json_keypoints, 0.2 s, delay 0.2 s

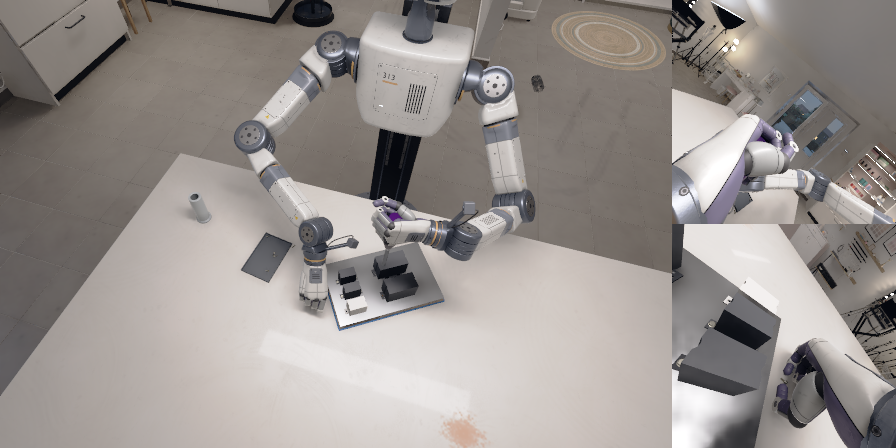R 643 -83 756, 6 -9 -99, 93 37 3, 6, tips 18 32 106, 18 62 107, 6 43 74, -10 40 66, -21 39 59. L 512 15 1096, -48 -87 5, -86 47 -21, 0, tips 37 -65 102, 20 -36 71, 5 -34 71, -9 -29 69, -21 -28 68. Base. Camera 1045 81 1784, -54 -16 -83, -30 95 2
{"right": {"points": [634.9, -73.0, 875.1, 630.6, -88.1, 755.4, 654.5, -78.6, 756.1], "thumb": [17.6, 31.6, 106.0], "index": [18.1, 61.6, 107.3], "middle": [6.4, 43.1, 74.1], "ring": [-9.9, 40.0, 66.1], "little": [-21.4, 39.2, 59.3]}, "left": {"points": [570.1, 120.0, 1090.6, 503.4, 19.7, 1093.9, 520.6, 10.4, 1098.1], "thumb": [37.1, -65.2, 101.7], "index": [19.7, -35.7, 71.0], "middle": [5.2, -34.1, 71.2], "ring": [-8.8, -28.7, 69.0], "little": [-21.1, -27.7, 68.4]}, "base": [0.0, 0.0, 0.000]}

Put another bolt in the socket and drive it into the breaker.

{"right": {"points": [633.9, -73.3, 870.0, 630.4, -88.0, 750.4, 652.0, -79.4, 751.0], "thumb": [17.9, 34.5, 105.8], "index": [18.4, 59.7, 107.1], "middle": [6.4, 43.1, 73.2], "ring": [-9.9, 40.1, 65.9], "little": [-21.3, 38.8, 58.9]}, "left": {"points": [570.7, 120.2, 1091.4, 503.9, 20.1, 1093.9, 521.0, 10.8, 1098.1], "thumb": [34.0, -69.5, 99.3], "index": [20.7, -43.7, 56.0], "middle": [5.5, -42.0, 55.3], "ring": [-9.8, -41.7, 48.1], "little": [-22.6, -40.5, 43.9]}, "base": [0.0, -0.2, 0.000]}
